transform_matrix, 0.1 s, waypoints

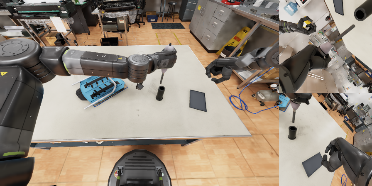R 466 -332 962, 0 0 -100, 97 26 0, 0, tips 18 36 106, 18 58 108, 6 43 74, -10 40 66, -21 39 59. L 567 -117 1030, 99 -13 -11, 15 98 14, 0, tips 36 -63 103, 20 -36 70, 6 -34 70, -9 -31 65, -21 -29 64. Base. Camera 145 -1 1274, 61 1 -79, 1 -100 0
right matrix: -0.259 0.966 -0.001 0.466 0.966 0.259 -0.001 -0.332 -0.001 -0.001 -1.000 0.962; gripper: 0.000; thumb: 0.018 0.036 0.106; index: 0.018 0.058 0.108; middle: 0.006 0.043 0.074; ring: -0.010 0.040 0.066; little: -0.021 0.039 0.059
left matrix: -0.087 0.147 0.985 0.567 0.154 0.979 -0.133 -0.117 -0.984 0.140 -0.107 1.030; gripper: 0.000; thumb: 0.036 -0.063 0.103; index: 0.020 -0.036 0.070; middle: 0.006 -0.034 0.070; ring: -0.009 -0.031 0.065; little: -0.021 -0.029 0.064
base: 0.000 0.000 0.000

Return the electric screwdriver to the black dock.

right matrix: -0.264 0.964 0.003 0.466 0.965 0.264 0.000 -0.332 -0.001 0.003 -1.000 0.962; gripper: 0.001; index: 0.018 0.058 0.107; ring: -0.010 0.041 0.066; little: -0.022 0.039 0.059
left matrix: -0.083 0.187 0.979 0.558 0.156 0.973 -0.172 -0.132 -0.984 0.138 -0.110 1.011; thumb: 0.034 -0.065 0.102; index: 0.021 -0.046 0.056; middle: 0.005 -0.046 0.059; ring: -0.010 -0.044 0.054; little: -0.022 -0.041 0.048
base: 0.000 -0.001 0.000
